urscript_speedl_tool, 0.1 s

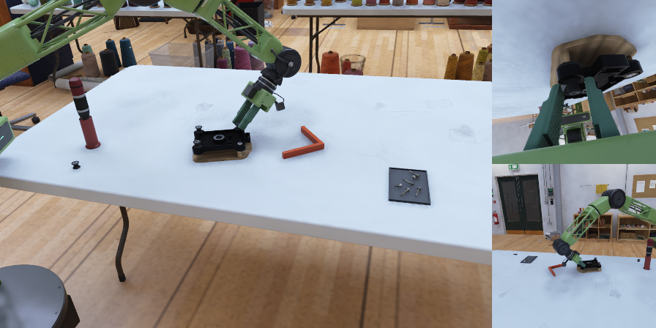R -66 602 1207, -62 72 -32, 46 0 -89, 30. Base. Camera 653, -3 52 85, 100 7 0

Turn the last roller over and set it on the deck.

speedl(in_tool([-0.128, -0.024, -0.028, 0.00, 0.00, 0.00]), a=5)
rq_move(172)
set_base([0.000, 0.000, 0.00])
